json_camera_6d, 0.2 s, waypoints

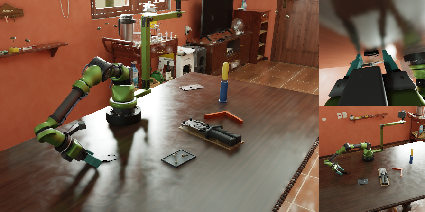R -243 195 1266, 60 50 63, -56 -30 77, 61. Camera 658, 1 -93 -36
{"arm": {"position": [-0.243, 0.195, 1.266], "rotation": [-0.573, 0.814, -0.097, -0.558, -0.300, 0.773], "gripper": 0.061}}

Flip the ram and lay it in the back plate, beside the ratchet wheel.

{"arm": {"position": [-0.243, 0.195, 1.266], "rotation": [-0.574, 0.813, -0.098, -0.558, -0.300, 0.774], "gripper": 0.056}}
